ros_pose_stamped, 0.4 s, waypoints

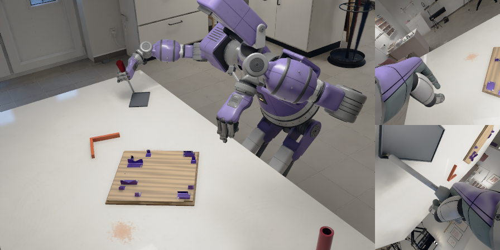R 448 -649 132, 87 -44 -22, 34 86 -37, 0, tips 35 64 102, 20 41 64, 6 40 64, -10 38 59. L 471 331 319, 0 0 -100, -97 -25 0, 5, tips 15 -32 124, 15 -62 125, 7 -44 74, -10 -41 66. Base. Camera 1052 1084 983, -43 -72 -55, -84 54 -6
right_pose: {position: {x: 0.4482, y: -0.6486, z: 0.1322}, orientation: {x: 0.027, y: 0.781, z: -0.260, w: 0.568}}
right_gripper: {position: 0.0000}
right_thumb: {thumb_x: 0.0349, thumb_y: 0.0644, thumb_z: 0.1021}
right_index: {index_x: 0.0202, index_y: 0.0413, index_z: 0.0643}
right_middle: {middle_x: 0.0057, middle_y: 0.0403, middle_z: 0.0639}
right_ring: {ring_x: -0.0100, ring_y: 0.0376, ring_z: 0.0586}
left_pose: {position: {x: 0.4708, y: 0.3306, z: 0.3189}, orientation: {x: 0.792, y: -0.611, z: 0.000, w: 0.000}}
left_gripper: {position: 0.0054}
left_thumb: {thumb_x: 0.0150, thumb_y: -0.0323, thumb_z: 0.1242}
left_index: {index_x: 0.0154, index_y: -0.0616, index_z: 0.1251}
left_middle: {middle_x: 0.0067, middle_y: -0.0438, middle_z: 0.0740}
left_ring: {ring_x: -0.0098, ring_y: -0.0405, ring_z: 0.0662}
base: {forward: 0.0000, left: 0.0000, turn_left: 0.000}

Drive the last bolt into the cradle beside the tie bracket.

right_pose: {position: {x: 0.4325, y: -0.6610, z: 0.1404}, orientation: {x: 0.070, y: 0.753, z: -0.251, w: 0.604}}
right_thumb: {thumb_x: 0.0345, thumb_y: 0.0645, thumb_z: 0.1020}
right_index: {index_x: 0.0214, index_y: 0.0479, index_z: 0.0582}
right_middle: {middle_x: 0.0057, middle_y: 0.0471, middle_z: 0.0596}
right_ring: {ring_x: -0.0101, ring_y: 0.0397, ring_z: 0.0563}
left_pose: {position: {x: 0.4708, y: 0.3306, z: 0.3191}, orientation: {x: 0.794, y: -0.608, z: -0.001, w: -0.002}}
left_gripper: {position: 0.0061}
left_thumb: {thumb_x: 0.0152, thumb_y: -0.0316, thumb_z: 0.1241}
left_middle: {middle_x: 0.0067, middle_y: -0.0437, middle_z: 0.0740}
left_ring: {ring_x: -0.0098, ring_y: -0.0406, ring_z: 0.0657}
base: {forward: -0.0001, left: 0.0001, turn_left: 0.000}
